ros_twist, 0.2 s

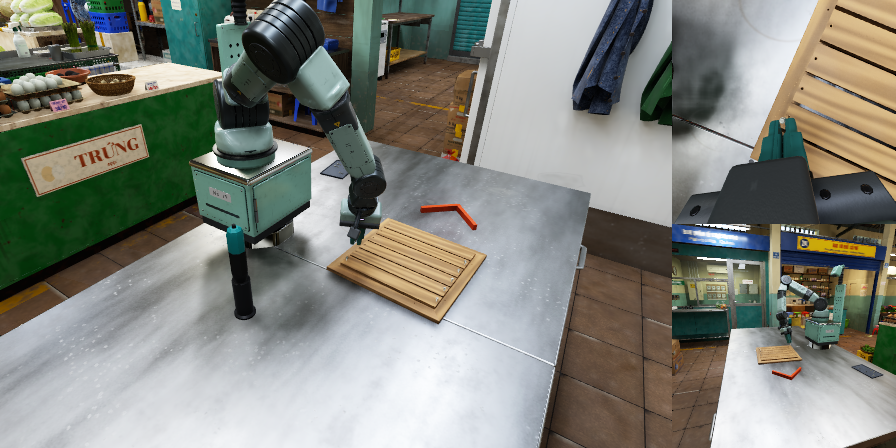R 308 23 77, -22 26 -94, 86 51 -6, 6. Camera 711 -725 649, -45 72 -53, 84 54 2

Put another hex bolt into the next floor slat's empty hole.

twist: {linear: {x: 0.000, y: -0.004, z: -0.017}, angular: {x: 0.06, y: 0.03, z: -0.07}}
gripper: {position: 0.000}
